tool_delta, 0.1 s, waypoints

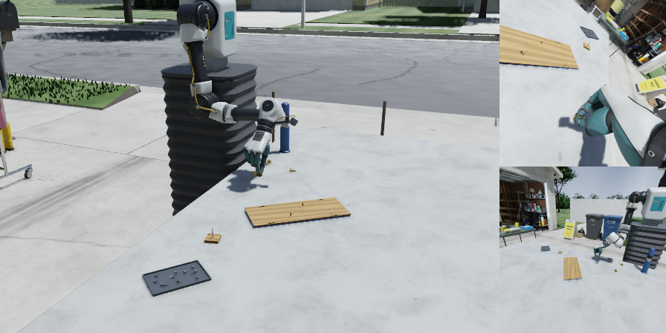R 29 632 1627, 1 100 1, -53 1 -85, 0, tips 16 43 122, 17 54 123, 7 45 63, -10 43 56, -22 42 51. Base. Camera 692, 0 35 94, 100 1 0

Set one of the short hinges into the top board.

R504506499t501504499i501494498m500500501r500500500l501499500 B500501500
